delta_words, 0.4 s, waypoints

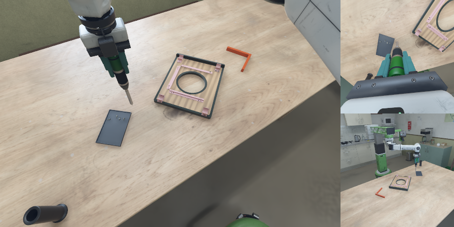R -147 305 328, 0 100 1, 94 0 34, 31. Base. Head -31 59. Camera 546, 0 86 51, 100 0 0

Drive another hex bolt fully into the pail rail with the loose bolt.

R right 94 up 1 away 117 ccw 20 close 30 B500500500
